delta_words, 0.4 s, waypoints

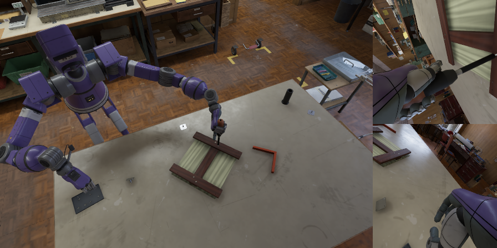R -497 947 387, -1 100 0, 84 1 -55, 4, tips 18 33 107, 18 61 108, 6 43 74, -10 41 66. L 169 928 640, 75 34 -56, 63 -10 77, 0, tips 65 -96 78, 21 -30 72, 5 -26 65, -11 -24 59. Base. Camera 1119, -4 79 61, 100 5 0

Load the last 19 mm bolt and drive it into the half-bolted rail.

R right 0 close 1t500500500i500500500m500500500r500500499 L right 1 near 1 tipaway 0t499500501i500500496m500497496r500497496
